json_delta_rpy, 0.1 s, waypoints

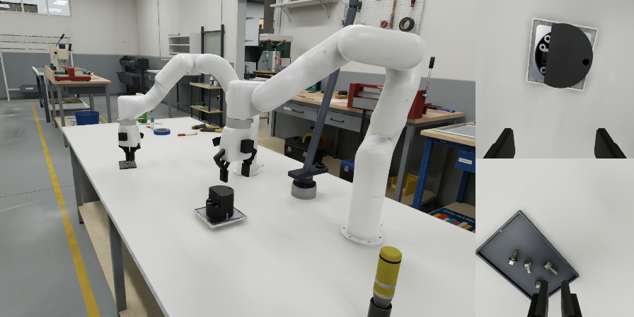R 516 -657 819, 1 5 -100, -63 77 3, 14. L 390 86 948, 4 -1 -100, -99 -16 -4, 80. Camera 908 894 1305, -52 -80 -30, -84 54 3

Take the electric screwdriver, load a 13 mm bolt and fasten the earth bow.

{"right": {"position": {"x": 3.0, "y": 0.6, "z": -0.8}, "rotation": {"roll": 2.3, "pitch": 0.1, "yaw": 16.0}}, "left": {"position": {"x": -0.5, "y": 48.0, "z": 11.6}, "rotation": {"roll": -0.8, "pitch": -0.9, "yaw": 5.5}, "grip": 0.68}}
